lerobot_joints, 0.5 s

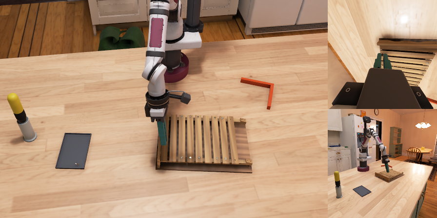R joints 14 34 100 3 40 72, 459 -82 114, 24 8 -97, -93 29 -20, 6. Camera 1131 -171 995, -67 9 -74, 13 99 0
{"j1.pos": 14.1, "j2.pos": 33.8, "j3.pos": 100.2, "j4.pos": 3.4, "j5.pos": 40.1, "j6.pos": 71.8, "grip.pos": 8}

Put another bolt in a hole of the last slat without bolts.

{"j1.pos": -7.7, "j2.pos": 39.2, "j3.pos": 88.3, "j4.pos": -28.2, "j5.pos": 55.1, "j6.pos": 95.2, "grip.pos": 5}
